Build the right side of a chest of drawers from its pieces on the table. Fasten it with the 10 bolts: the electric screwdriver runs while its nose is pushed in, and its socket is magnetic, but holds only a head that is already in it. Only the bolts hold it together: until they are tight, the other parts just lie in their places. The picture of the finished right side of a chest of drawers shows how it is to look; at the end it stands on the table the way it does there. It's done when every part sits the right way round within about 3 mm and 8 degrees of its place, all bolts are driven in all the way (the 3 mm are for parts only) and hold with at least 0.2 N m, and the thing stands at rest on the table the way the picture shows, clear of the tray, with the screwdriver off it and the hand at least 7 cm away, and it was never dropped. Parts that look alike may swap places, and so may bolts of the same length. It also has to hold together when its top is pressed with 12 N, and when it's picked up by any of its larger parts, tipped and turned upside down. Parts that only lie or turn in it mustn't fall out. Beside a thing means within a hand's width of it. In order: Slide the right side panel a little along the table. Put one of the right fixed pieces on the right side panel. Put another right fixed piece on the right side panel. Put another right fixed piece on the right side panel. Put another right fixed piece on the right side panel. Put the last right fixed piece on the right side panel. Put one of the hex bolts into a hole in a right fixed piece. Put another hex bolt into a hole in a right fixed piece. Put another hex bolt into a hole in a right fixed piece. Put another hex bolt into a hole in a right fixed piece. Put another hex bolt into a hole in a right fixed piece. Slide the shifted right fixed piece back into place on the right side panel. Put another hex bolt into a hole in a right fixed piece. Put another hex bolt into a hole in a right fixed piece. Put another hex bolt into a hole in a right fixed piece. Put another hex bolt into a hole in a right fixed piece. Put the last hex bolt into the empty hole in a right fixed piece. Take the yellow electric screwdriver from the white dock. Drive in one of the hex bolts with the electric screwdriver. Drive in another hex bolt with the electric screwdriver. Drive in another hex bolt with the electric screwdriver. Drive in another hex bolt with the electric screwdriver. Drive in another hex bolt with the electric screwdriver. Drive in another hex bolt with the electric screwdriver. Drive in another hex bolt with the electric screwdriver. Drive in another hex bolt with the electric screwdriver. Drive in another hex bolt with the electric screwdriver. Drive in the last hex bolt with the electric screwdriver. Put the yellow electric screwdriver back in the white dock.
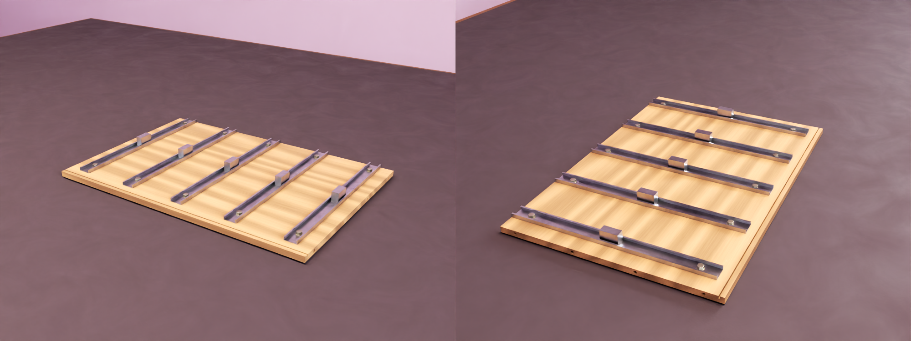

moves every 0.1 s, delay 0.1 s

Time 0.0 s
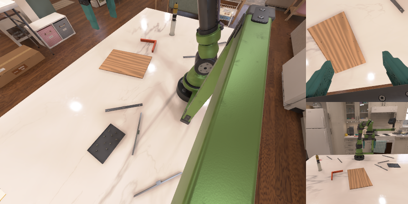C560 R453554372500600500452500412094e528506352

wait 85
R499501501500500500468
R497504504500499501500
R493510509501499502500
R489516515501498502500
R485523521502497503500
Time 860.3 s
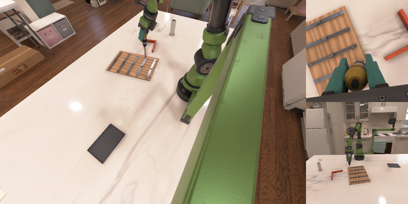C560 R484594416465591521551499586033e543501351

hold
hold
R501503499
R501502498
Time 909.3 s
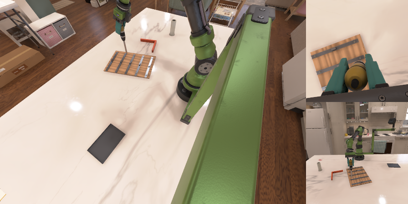C560 R450589425462591515538501593033e517512359

R493503502
R492504502
R494505501
R498505501
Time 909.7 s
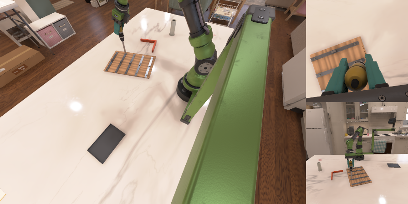C560 R447591426462591515538501593033e514514360

R501504500
R501503500
R500503500
R500504500
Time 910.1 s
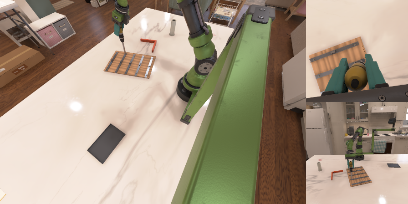C560 R447592426462591515538501593033e514514360

R501506500
R501507500
R501507500
R500507500
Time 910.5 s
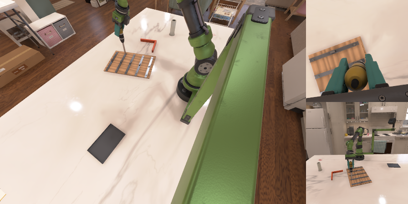C560 R447593426462591515538501593033e514515360

hold
R500507501
hold
hold
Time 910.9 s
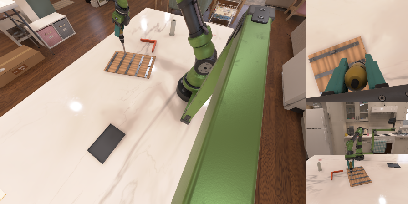C560 R447594426462591514538501593033e514515360

R500505500501500500500
R500506500
hold
R500506500
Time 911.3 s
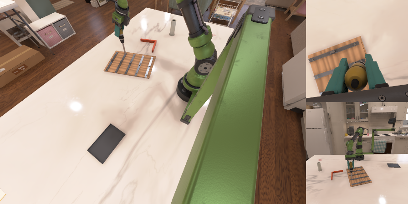C560 R447594426462591514538501593033e513515360

hold
hold
hold
hold
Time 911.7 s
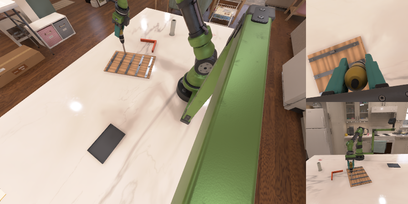C560 R447594426462591515538501593033e513515360

hold
hold
hold
hold
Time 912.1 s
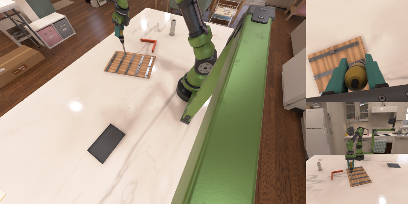C560 R447594426462591515538501593033e513515360

hold
hold
hold
hold
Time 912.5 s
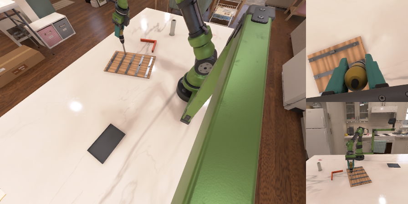C560 R447595426462591514537501593033e513515360

hold
hold
hold
hold
hold
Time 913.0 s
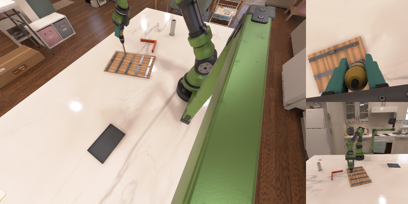C560 R447594426462591515537501593033e513515360

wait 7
R500504500
R500503501
R500502501
R501501502499500501500
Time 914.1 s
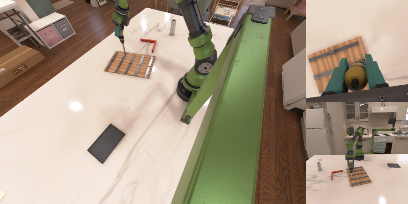C560 R447594426462591515537501593033e513515360

R502501503498500502500
R503500504497500503500
R504501506495500504500
R506501508493500505500
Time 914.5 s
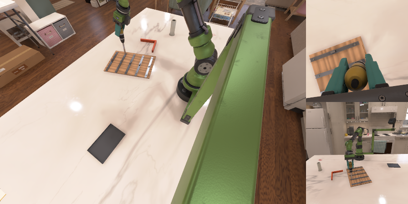C560 R448594428459591511537506593033e515515363

R507502509492500506500
R507503510492500506500
R507503510492500506500
R508504510492501506500
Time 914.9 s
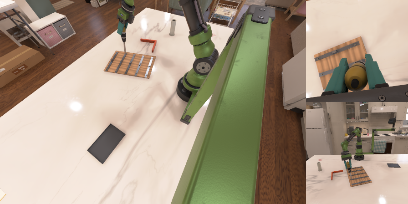C560 R451594431453588502536518592033e516516369

R508505510492501506500
R508506510492500506500
R508506510492500506500
R507506510492500506500
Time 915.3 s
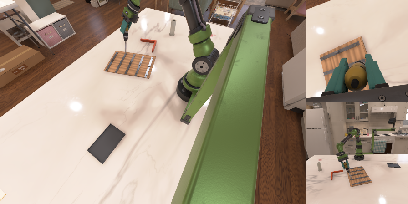C560 R454595435444583491534532588033e518518376

R507506509492500506500
R507506509492500506500
R507506509492500506500
R506506508492500505500
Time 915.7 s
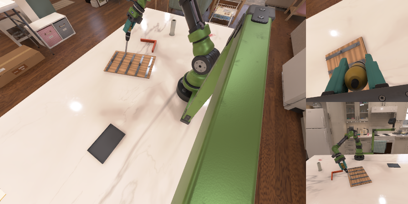C560 R457597440437575481530546584033e520522385

R506505508493500505500
R506503507495500504500
R504499506497500502500
R502495505
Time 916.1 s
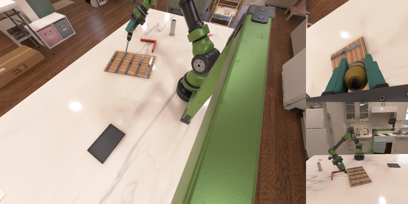C560 R460599443431567474526557578033e522527392

R498491501502499498500
R493488498505499497500
R487486494508499495500
R483485490511499493500
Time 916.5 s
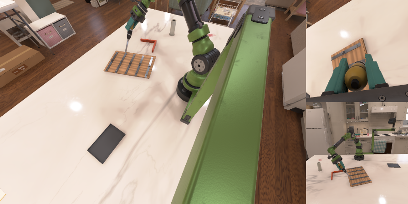C560 R459596444433570475527554580033e521526391

R480486487512498492500
R479488486513498491500
R477490486513499491500
R475492484513499491500
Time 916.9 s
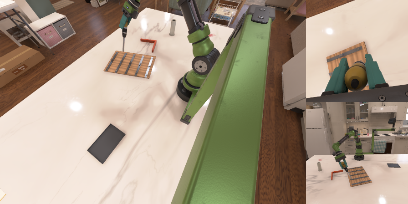C560 R450590438444582489530533589033e516520377

R475495485512499491500
R476498485512499491500
R478500487511500492500
R481500488510500493500
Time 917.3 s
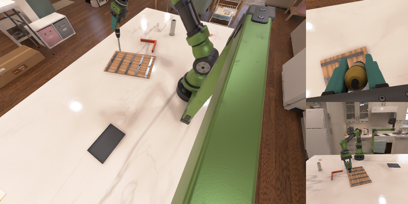C560 R440589432454589502532515594033e511520370

R487500492507500495500
R492500494504500497500
R497500497502500499500
hold
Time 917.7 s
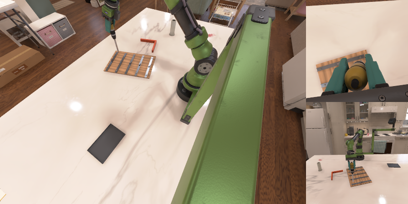C560 R434589428461591512533501594033e507521364

hold
R500500500
hold
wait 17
R497501502
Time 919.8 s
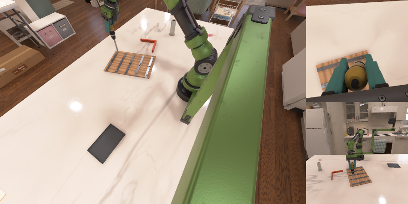C560 R434589428461591512533501594033e507521364

R494503503
R493505503
R494505502
R496505502
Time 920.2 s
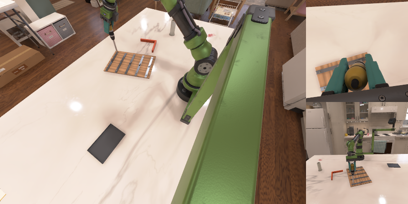C560 R432591429461591512533501594033e505523365

R498504501
hold
R500502500
R500503500
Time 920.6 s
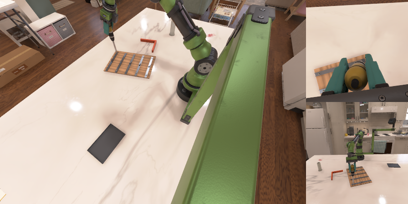C560 R431592430461591512533501594033e504524366

R500505500500500499500
R500507500
R501507500
R501507499
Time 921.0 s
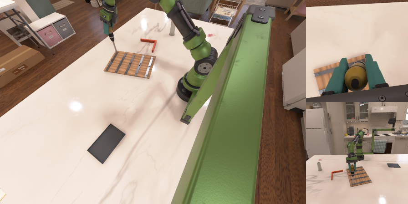C560 R431593430461591513533501594033e503525366

R501508499
R500508498
R500508499
R500508500
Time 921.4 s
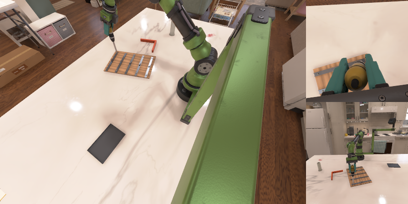C560 R431594430461591513533501594033e503525366

hold
hold
hold
hold
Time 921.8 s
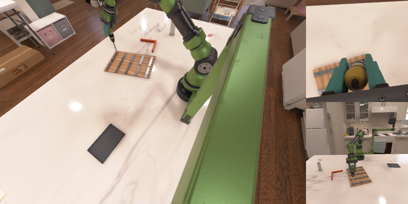C560 R431594430461591513533501594033e503525366

hold
R501506500
hold
hold
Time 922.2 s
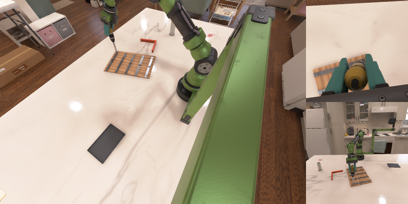C560 R431594430461591513533501594033e503525366

hold
hold
hold
hold
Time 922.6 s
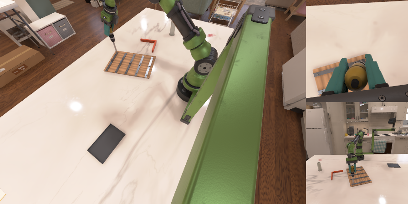C560 R431594430461591512533501594033e503525366

hold
hold
hold
hold
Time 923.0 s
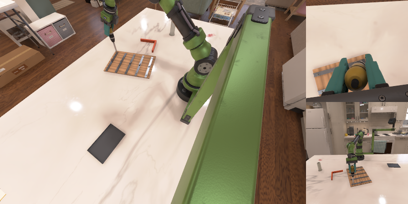C560 R431594430461591512533501594033e503525366

hold
hold
hold
hold
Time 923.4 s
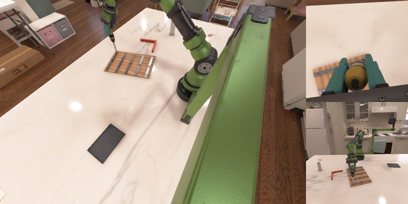C560 R431594430461591512533501594033e503525366

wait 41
R500504499
R501503500
R502501500499500500500
R503500503498500502500
R504500505496500502500
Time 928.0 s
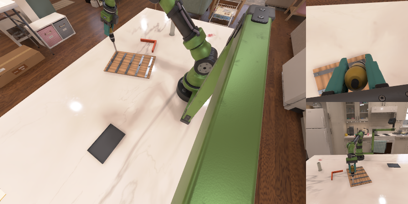C560 R431594430461591512533501594033e504525366

R506500507494500503500
R508500509492500505500
R509500511491501505500
R508501511491500505500
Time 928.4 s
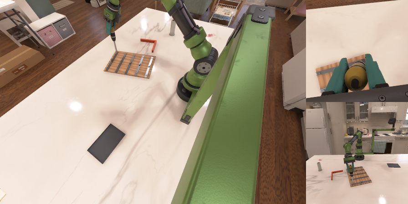C560 R434594433454589503532513594033e507525373

R508501511491500505500
R508502511491500505500
R508502511492500505500
R508503511492500505500
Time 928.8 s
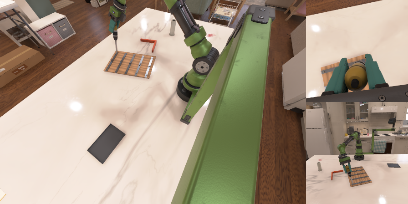C560 R436595437448585493531526591033e509527379

R508503511491500505500
R508504510491500505500
R508504509492500505500
R507504509492500505500
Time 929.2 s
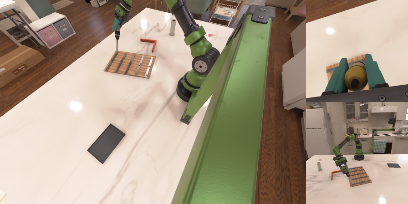C560 R439596442440578482528541587033e512531387

R507505509492500505500
R506505509492499505500
R506503509493499504500
R506501508495500503500
